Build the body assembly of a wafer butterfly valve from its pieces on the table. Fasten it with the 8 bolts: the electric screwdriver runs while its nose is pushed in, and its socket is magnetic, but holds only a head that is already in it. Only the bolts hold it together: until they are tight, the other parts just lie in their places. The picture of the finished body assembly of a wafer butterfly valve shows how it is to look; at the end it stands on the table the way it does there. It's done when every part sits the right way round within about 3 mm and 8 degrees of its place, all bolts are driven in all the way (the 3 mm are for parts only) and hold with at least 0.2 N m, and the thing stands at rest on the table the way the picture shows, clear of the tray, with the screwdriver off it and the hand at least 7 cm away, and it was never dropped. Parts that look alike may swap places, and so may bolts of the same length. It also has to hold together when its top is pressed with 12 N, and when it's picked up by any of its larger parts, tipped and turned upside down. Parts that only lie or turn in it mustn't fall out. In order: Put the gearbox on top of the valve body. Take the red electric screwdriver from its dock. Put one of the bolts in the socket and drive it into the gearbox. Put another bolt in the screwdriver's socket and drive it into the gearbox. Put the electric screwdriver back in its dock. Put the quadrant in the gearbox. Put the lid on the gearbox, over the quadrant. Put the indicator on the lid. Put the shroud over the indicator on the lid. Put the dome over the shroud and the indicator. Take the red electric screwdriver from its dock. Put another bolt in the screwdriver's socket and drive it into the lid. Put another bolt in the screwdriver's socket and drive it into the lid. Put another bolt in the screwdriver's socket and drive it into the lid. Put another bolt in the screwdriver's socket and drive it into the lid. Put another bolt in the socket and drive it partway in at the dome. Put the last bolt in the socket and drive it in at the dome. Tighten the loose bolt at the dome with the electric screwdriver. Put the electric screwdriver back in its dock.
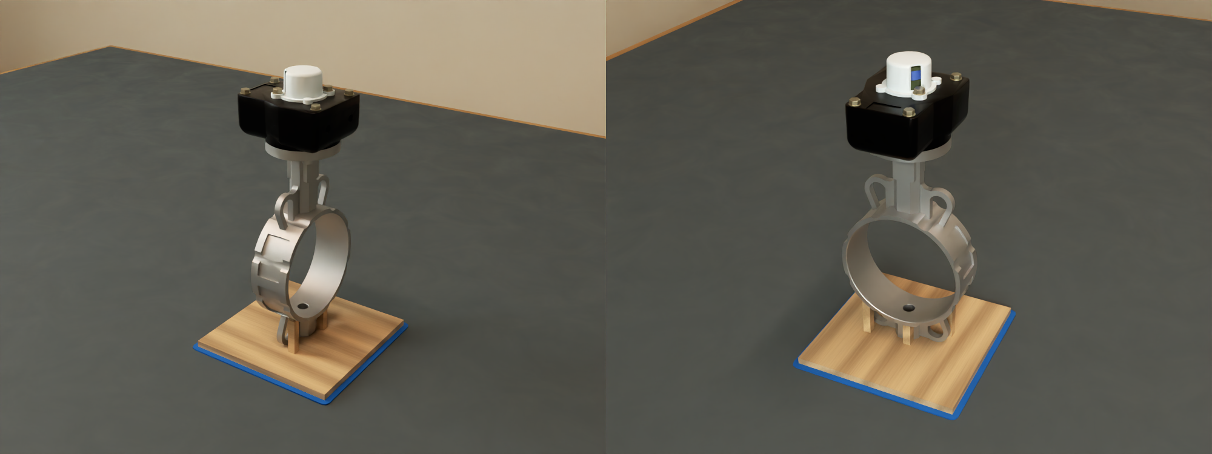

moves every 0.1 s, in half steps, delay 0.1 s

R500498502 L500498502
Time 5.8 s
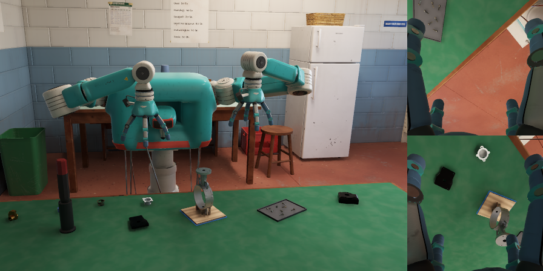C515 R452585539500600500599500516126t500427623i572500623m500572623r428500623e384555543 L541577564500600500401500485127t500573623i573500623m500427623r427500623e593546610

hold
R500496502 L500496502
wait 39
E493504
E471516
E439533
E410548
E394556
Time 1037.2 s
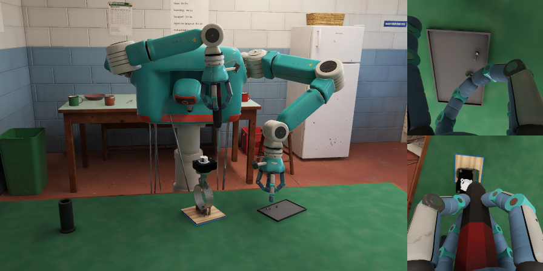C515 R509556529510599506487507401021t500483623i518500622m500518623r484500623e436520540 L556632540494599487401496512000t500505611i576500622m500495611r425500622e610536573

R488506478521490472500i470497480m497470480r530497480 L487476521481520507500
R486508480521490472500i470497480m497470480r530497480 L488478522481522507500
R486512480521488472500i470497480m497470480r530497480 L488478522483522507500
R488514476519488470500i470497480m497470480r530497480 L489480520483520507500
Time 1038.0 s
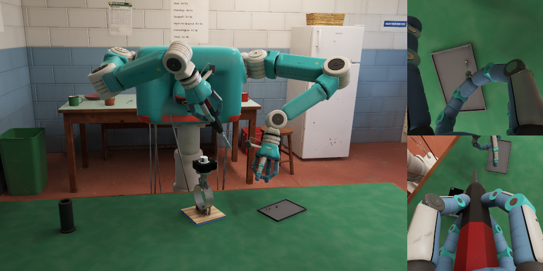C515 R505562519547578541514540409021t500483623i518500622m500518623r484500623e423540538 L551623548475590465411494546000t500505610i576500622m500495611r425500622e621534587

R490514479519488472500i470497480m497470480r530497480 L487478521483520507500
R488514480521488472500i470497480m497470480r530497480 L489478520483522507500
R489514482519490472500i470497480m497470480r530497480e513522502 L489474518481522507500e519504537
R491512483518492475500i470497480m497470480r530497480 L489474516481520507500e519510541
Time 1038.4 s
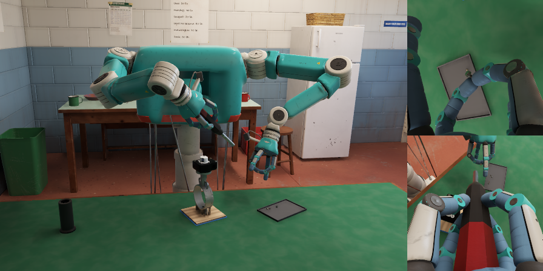C515 R503565515557561555529548417021t500483623i518500622m500518623r484500623e424545539 L548619552466584459419496558000t500505610i576500622m500495611r425500622e623534592

R492508487515492481500i470497480m497470480r530497480 L490472514483520507500e518508542
R497498494i470497480m497470480r530497480 L492468510483520507500
Ri470497480m497470480r530497480 L493468505483520507500e513496536
Ri470497480m497470480r530497480 L492464499481522507500
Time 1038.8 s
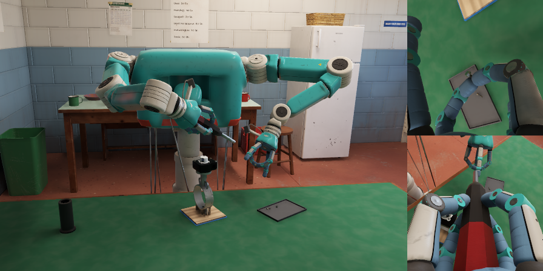C515 R502567512561550562538550422021t500483623i518500622m500518623r484500623e428548539 L546613554455577454429500570000t500505610i576500622m500495611r425500622e627535601

Ri470497480m497470480r530497480 L495464497481522507500m500512490e510490531
Ri470497480m497470480r530497480 L496462491483520507500
Ri470497480m497470480r530497480 L498458486483520507500t500493495e506484521
Ri470497480m497470480r530497480 L498454480481522507500
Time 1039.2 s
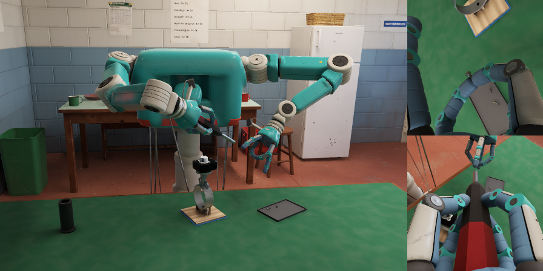C515 R502567512560550562538550422021t500483623i518500622m500518623r484500623e428548539 L545606552444568453440507580000t500505610i576500622m500495611r425500622e629533607

Ri470497480m497470480r530497480 L498454478483522507500
Ri470497480m497470480r530497480 L493456471483520507500e496476491
Ri470497480m497470480r530497480 L482462467485516507500
Ri470497480m497470480r530497480 L472480470
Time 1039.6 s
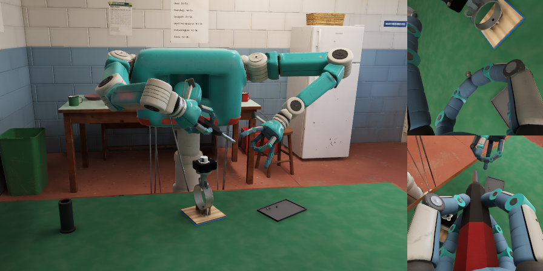C515 R502567512560550562538550422021t500483623i518500622m500518623r484500623e428547539 L543596546433559454453515587000t500505610i576500622m500495611r425500622e629527607

Ri470497480m497470480r530497480 L473494476498502500500
Ri470497480m497470480r530497480 L484496489e498518486
Ri470497480m497470480r530497480
Ri470497480m497470480r530497480
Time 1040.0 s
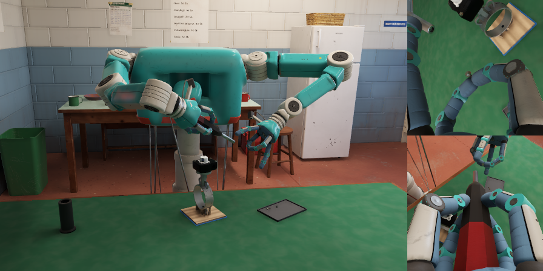C515 R502567512560550562538551422021t500483623i518500622m500518623r484500623e428546539 L539595542432557454455516588000t500505610i576500622m500495611r425500622e627529602

Ri470497480m497470480r530497480
Ri470497480m497470480r530497480
Ri470497480m497470480r530497480
Ri470497480m497470480r530497480 L500496502
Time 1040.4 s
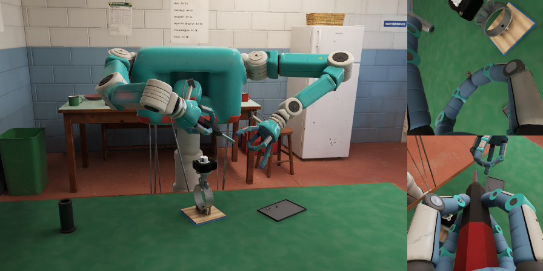C515 R502567512560550562538551422021t500483623i518500622m500518623r484500623e429546539 L539595542432557454455516588000t500505610i576500622m500495611r425500622e628530602

Ri470497480m497470480r530497480 Lm500513489
Ri470497480m497470480r530497480
Ri470497480m497470480r530497480
Ri470497480m497470480r530497480
Ri470497480m497470480r530497480
Ri470497480m497470480r530497480
Ri470497480m497470480r530497480
Ri470497480m497470480r530497480
Ri470497480m497470480r530497480
Ri470497480m497470480r530497480
Ri470497480m497470480r530497480
Ri470497480m497470480r530497480
Ri470497480m497470480r530497480
Ri470497480m497470480r530497480
Ri470497480m497470480r530497480
Ri470497480m497470480r530497480
Ri470497480m497470480r530497480
Rt499521487i470497480m497470480r530497479
Rt499521487i470497480m497470480r530497479
Rt499521487i470497480m497470480r530497480
Rt499521487i470497480m497470480r530497480
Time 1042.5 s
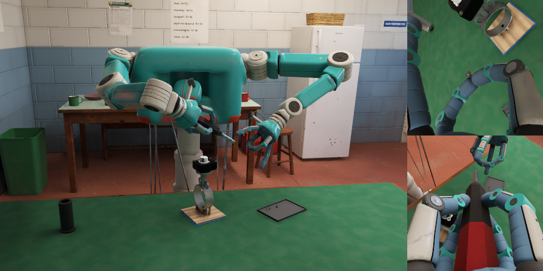C515 R502567512560550562538550422021t500483623i518500622m500518623r484500623e429546539 L539595542432557454455516588000t500505610i576500622m500495611r425500622e628530602

Ri470498480m497470480r530497480 Lt500494495
Ri470498480m497470480r530497480
Ri470498480m497470480r530498480
Ri470498480m497470480r530498480
Ri470498480m497470480r530498480
Ri470498480m497470480r530498480
Ri470498480m497470480r530498480
Ri470498480m497470480r530498480
Ri470498480m497470480r530498480
Ri470498480m497470480r530498480
Ri470498480m497470480r530498480
Ri470498480m497470480r530498480
Ri470498480m497470480r530498480
Ri470498480m497470480r530498480
Ri470498480m497470480r530498480
Ri470498480m497470480r530498480
Ri470498480m497470480r530498480
Ri470498480m497470480r530498480
Ri470498480m497470480r530498480
Ri470498480m497470480r530498480 Lm500513488
Ri470498480m497470480r530498480
Ri470498480m497470480r530498480
Ri470498480m497470480r530498480
Ri470498480m497470480r530498480
Ri470498480m497470480r530498480
Ri470498480m497470480r530498480
Ri470498480m497470480r530498480
Ri470498480m497470480r530498480
R503494504i470498480m497470480r530498480
R516490511494500503500t499521487i470498480m497470480r530498479
R530486519490500510500t499521488i470498480m497470480r530498480
R541480523488500512500t499521488i470498480m497470480r530498480
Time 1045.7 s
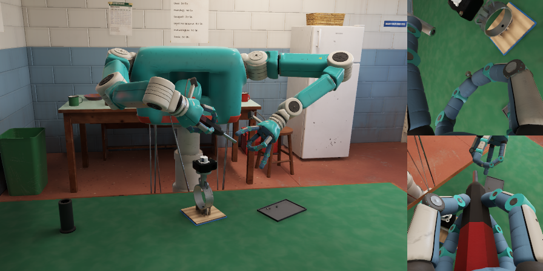C515 R504566513559553560537549421021t500483623i518500622m500518623r484500623e429546539 L539595542432557454455516588000t500505610i576500622m500495611r425500622e628530602

R545478523486500515500i470498480m497470480r530498480 Lt500494496
R547478522484500515500t499521487i470498480m497470480r530498479
R545482523486500513500t499521487i470498480m497470480r530498479
R530492523489502508500t499521487i470498480m497470480r530498479
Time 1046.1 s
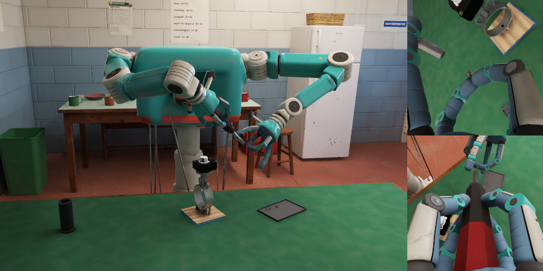C515 R514563518553565554532544416021t500483623i518500622m500518623r484500623e434541540 L539595542432557454455516588000t500505610i576500622m500495611r425500622e628530602

R516500522492504503500t499521487i470498480m497470480r530498479
Rt499521487i470498480m497470480r530498479
R499496504t499521487i470498480m497470480r530498479
Rt499521487i470498480m497470480r530498479
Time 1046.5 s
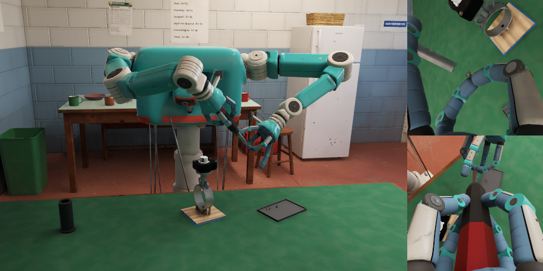C515 R517564521552569550529541414021t500483623i518500622m500518623r484500623e434541540 L539595542432557454455516588000t500505610i576500622m500495611r425500622e628530602

Rt499521487i470498480m497470479r530498479
Rt499521487i470498480m497470479r530498479
Rt499521487i470498480m497470480r530498479
Rt499521487i470498480m497470480r530498479
Rt499521487i470498480m497470480r530498479
Rt499521487i470498480m497470479r530498479
Rt499521487i470498480m497470479r530498479
Rt499521487i470498480m497470479r530498479
Rt499521487i470498480m497470480r530498479
Rt499521487i470498480m497470480r530498479
Rt499521487i470498480m497470479r530498479
Rt499521487i470498480m497470479r530498479
Rt499521487i470498480m497470479r530498479
Rt499521487i470498480m497470480r530498479
Rt499521487i470498480m497470480r530498479
Rt499521487i470498480m497470479r530498479
Rt499521487i470498480m497470479r530498479
Rt499521487i470498480m497470479r530498479
Rt499521487i470498480m497470479r530498479
Rt499521487i470498480m497470479r530498479
Rt499521487i470498480m497470479r530498479
Rt499521487i470498480m497470479r530498479
Rt499521487i470498480m496470479r530498479
Rt499521487i470498480m496470479r530498479
Rt499521487i470498480m496470479r530498479
Rt499521487i470498480m496470479r530498479
Rt499521487i470498480m496470479r530498479
Rt499521487i470498480m496470479r530498479
Rt499521487i470498480m496470479r530498479
Rt499521487i470498480m496470479r530498479
Rt499521487i470498480m496470479r530498479
Rt499521487i470498480m496470479r530498479
Rt499521487i470498480m496470479r530498479 L498496500
Rt499521487i470498480m496470479r530498479 L496494499m500514487
Rt499521487i470498480m496470479r530498479 L493490495
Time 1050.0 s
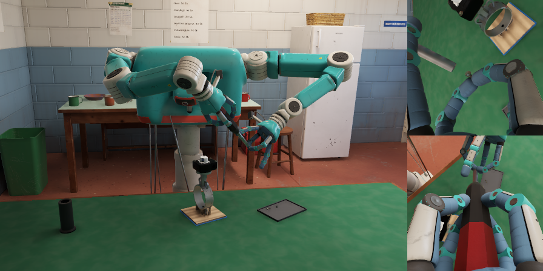C515 R517564521552569551529541414021t500483623i518500622m500518623r484500623e434541540 L539595542432557454455516588000t500505610i576500622m500495611r425500622e628530602

Rt499521487i470498480m496470479r530498479 L493488495
Rt499521487i470498480m496470479r530498479 L495488497
Rt499521487i470498480m496470479r530498479 L496490499
Rt499521487i470498480m496470479r530498479 L496492501
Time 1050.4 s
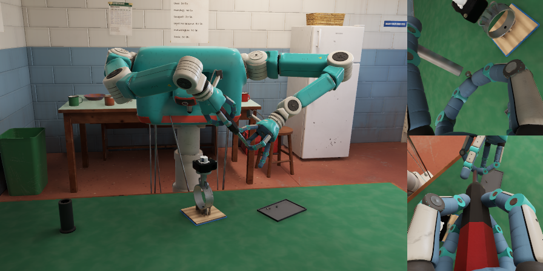C515 R517564521552569551529541414021t500483623i518500622m500518623r484500623e434541540 L538594541432557454455516588000t500505610i576500622m500495611r425500622e627529601

Rt499521487i470498480m496470479r530498479 L498492500
Rt499521487i470498480m496470479r530498479 L498492500
Rt499521487i470498480m496470479r530498479
Rt499521487i470498480m496470479r530498479 L496494503
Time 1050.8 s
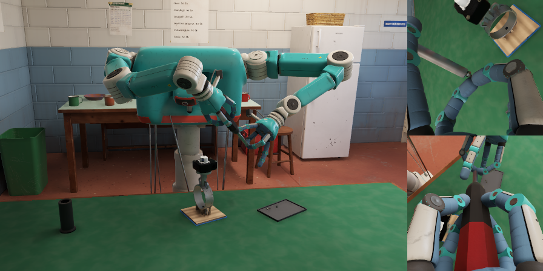C515 R517564521552569551529541414021t500483623i518500622m500518623r484500623e434541540 L537593540432557454454516588000t500505610i576500622m500495611r425500622e627529600

Rt499521487i470498480m496470479r530498479
Rt499521488i470498480m496470480r530498480 L500496502
Rt499521488i470498480m496470480r530498480
Rt499521487i470498480m496470479r530498479
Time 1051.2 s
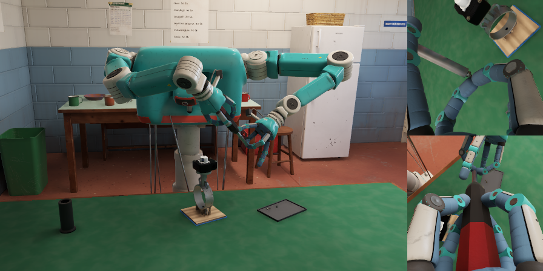C515 R517564521552569551529541414021t500483623i518500622m500518623r484500623e434541540 L537593540432557454455516588000t500505610i576500622m500495611r425500622e627529600

Rt499521487i470498480m496470479r530498479
Rt499521487i470498480m496470479r530498479
Rt499521487i470498480m496470479r530498479
Rt499521488i470498481m496470480r530498480
Rt499521488i470498481m496470480r530498480
Rt499521487i470498480m496470479r530498479
Rt499521488i470498480m496470480r531498479
Rt499521488i470498480m496470480r531498479
Rt499521488i470498480m496470480r530498480
Rt499521488i470498480m496470480r530498480
Rt499521487i470498480m496470480r530498479
Rt499521487i470498480m496470480r531498479
Rt499521487i470498480m496470480r531498479
Rt499521488i470498480m496470480r530498480
Rt499521488i470498480m496470480r530498480
Rt499521488i470498480m496470480r530498480
Rt499521488i470498480m496470480r531498479
Rt499521488i470498480m496470480r531499479
Rt499521487i470498480m496470480r530499479
Ri470499480m496470480r530499480
Rt499521488i470499480m496470480r530499480
Rt499521487i470499480m496470480r530499479
Rt499521488i470499480m496470480r531499479
Rt499521487i470499480m496470480r531499479 Lt500495497
Rt499521488i470499480m496470480r530499480
Rt499521488i470499480m496470480r530499480
Rt499521488i470499480m496470480r530499480
Rt499521487i470499480m496470480r531499479
Rt499521487i470499480m496470480r531499479
Rt499521488i470499480m496470480r530499480
Rt499521488i470499480m496470480r530499480
Rt499521488i470499480m496470480r530499480
Rt499521487i470499480m496470480r531499479
Rt499521487i470499480m496470480r531499479
Rt499521488i470499480m496470480r530499480
Rt499521488i470499480m496470480r530499480
Rt499521488i470499480m496470480r530499480
Rt499521487i470499480m496470480r531499479
Rt499521487i470499480m496470480r531499479
Rt499521488i470499480m496470480r530499480
Rt499521488i470499480m496470480r530499480
Rt499521488i470499480m496470480r530499480
Rt499521488i470499480m496470480r530499480 L498496502
Rt499521487i470499480m496470480r530499479
Rt499521487i470499480m496470480r530499479
Rt499521488i470499480m496470480r530499480 L498494500
Rt499521488i470499480m496470480r530499480 L496494499
Rt499521488i470499480m496470480r530499480 L500496502t500497499i501500500m500511490r499500499
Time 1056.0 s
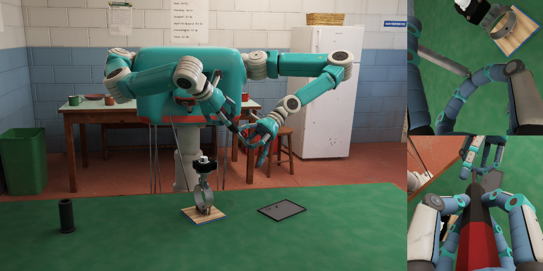C515 R517564521552569551529541414021t500483623i518500622m500518623r484500623e434541540 L537593540432557454454516588000t500505611i576500622m500495611r425500622e627529600

Rt499521488i470499480m496470480r530499480 Lt500499500i504500498m500507494r496500498
Rt499521488i470499480m496470480r530499480 Li507500496r492500496
Rt499521488i470499480m496470480r530499480 Li508500496r491500496
Rt499521488i470499480m496470480r530499480 Li507500496r493500496
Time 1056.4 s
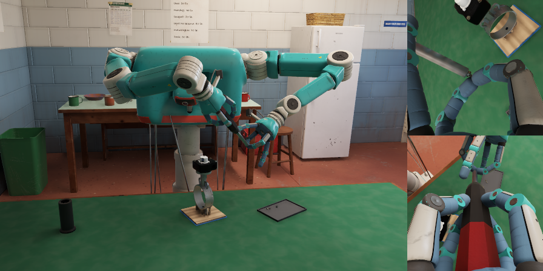C515 R517564521552569551529541414021t500483623i518500622m500518623r484500623e434541540 L537593540432557454455516588000t500505611i581500619m500495611r418500619e627529600

Rt499521487i470499479m496470479r530499479 Li505500497r495500497
Rt499521488i470499480m496470480r530499480 Li503500498
Rt499521488i470499480m496470480r530499480
Rt499521488i470499480m496470480r530499480 Li502500499
Rt499521488i470499480m496470480r530499480 Lr499500499
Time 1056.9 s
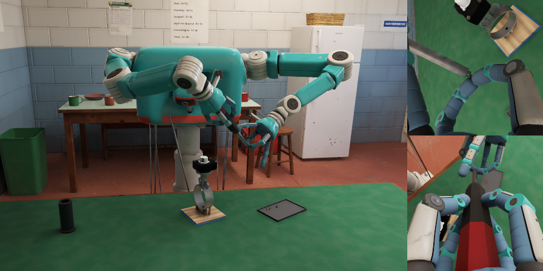C515 R517564521552569551529541414021t500483623i518500622m500518623r484500623e434541540 L537593540432557454455516588000t500505611i587500616m500495611r413500616e627529600

Rt499521488i470499480m496470480r530499480
Rt499521488i470499480m496470480r530499480
Rt499521488i470499480m496470480r530499480
Ri470499480m496470480r530499480
Ri470499480m496470480r530499480
Ri470499480m496470480r530499480
Ri470499480m496470480r530499480
Ri470499480m496470480r530499480
Ri470499480m496470480r530499480
Ri470499480m496470480r530499480
Ri470499480m496470480r530499480
Ri470499480m496470480r530499480
Ri470499480m496470480r530499480
Ri470499480m496470480r530499480
Ri470499480m496470480r530499480
Ri470499480m496470480r530499480
Ri470499480m496470480r530499480
Ri470499480m496470480r530499480
Ri470499480m496470480r530499480
Ri470499480m496470480r530499480
Ri470499480m496470480r530499480
Ri470499480m496470480r530499480
Ri470499480m496470480r530499480
Ri470499480m496470480r530499480
Ri470499480m496470480r530499480
Ri470499480m496470480r530499480
Ri470499480m496470480r530499480
Ri470499480m496470480r530499480
Ri470499480m496470480r530499480
Ri470499480m496470480r530499480
Ri470499480m496470480r530499480
Ri470499480m496470480r530499480
Ri470499480m496470480r530499480 L498496502
Ri470499480m496470480r530499480 L498496502506498497500
Ri470499480m496470480r530499480 L498496502513496494500
Ri470499480m496470480r530499480 L498496500515494493500
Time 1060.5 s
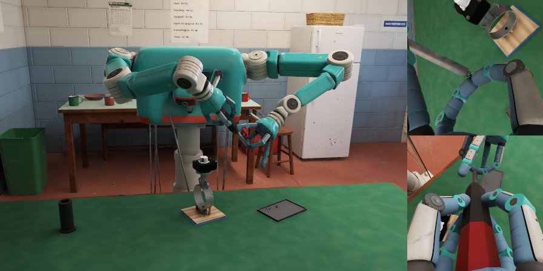C515 R517564521552569551529541414021t500483623i518500622m500518623r484500623e434541540 L537593540433559455454515588000t500505611i588500615m500495611r413500615e627528600

Rt499521487i470499479m496470480r530499479 L498496500515494493500
Rt499521487i470499479m496470480r530499479 L498494502517494493500
Ri470499480m496470480r530499480 L499494504517494491500
Rt499521487i470499479m496470480r530499480 L498494502509496494500
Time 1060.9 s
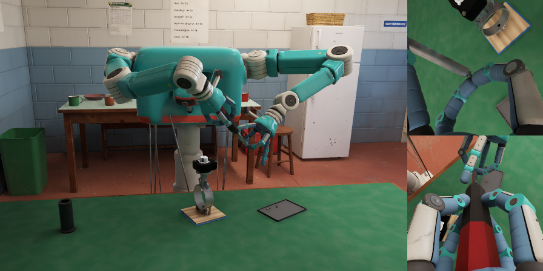C515 R517564521552569551529541414021t500483623i518500622m500518623r484500623e434541540 L537593540439568460450506587000t500505611i588500615m500495611r413500615e624522595

Rt499521488i470499480m496470480r530499480
Rt499521488i470499480m496470480r530499480 L500494500
Rt499521488i470499480m496470480r530499480 L500494500500500500500
Rt499521488i470499480m496470480r530499480 L500496502
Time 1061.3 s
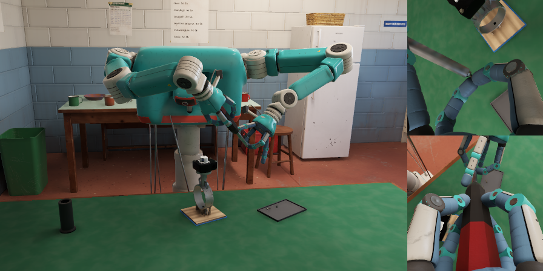C515 R517564521552569551529541414021t500483623i518500622m500518623r484500623e434541540 L537593540440570461449504586000t500505611i588500615m500495611r413500615e624522594

Rm496470480r530499480
Rm496470480r530499480
Rm496470480r530499480
Rm496470480r530499480
Rm496470480r530499480
Rm496470480r530499480
Rt499521487i470499479m496470480r530499480
Rt499521487i470499479m496470480r530499480
Rt499521487i470499479m496470480r530499480
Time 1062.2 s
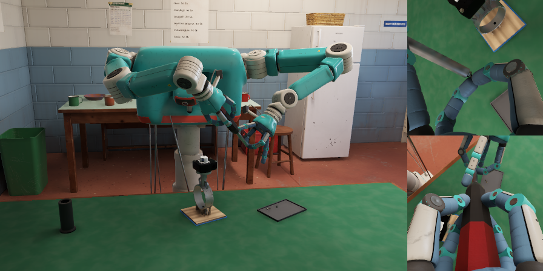C515 R517564521552569551529541414021t500483623i518500622m500518623r484500623e434541540 L537593540440570461449504586000t500505611i588500615m500495611r413500615e624521594

Rm496470480r530499480
Rt499521488m496470480r530499480
Rt499521488m496470480r530499480
Rm496470480r530499480
Rm496470480r530499480
Rt499521487m496470480r530499480
Rt499521487m496470480r530499480
Rt499521487m496470480r530499480
Rt499521487m496470480r530499480
Rm496470480
Rt499521488m496470480
Rt499521488m496470480
Rm496470480
Rt499521487m496470480
Rt499521487m496470480
Rt499521487m496470480
Rt499521487m496470480
Rt499521487m496470480
Rt499521487m496470480
Rt499521487m496470480
Rt499521487m496470480
Rt499521487m496470480
Rt499521487m496470480
Rt499521487m496470480
Rt499521487m496470480
Rt499521487m496470480
Rt499521487m496470480
Rt499521487m496470480 L498496502
Rt499521487m496470480
Rt499521487m496470480 L496496503
Rt499521487m496470480 L497496505
Rt499521487m496470480 L497496505
Rt499521487m496470480
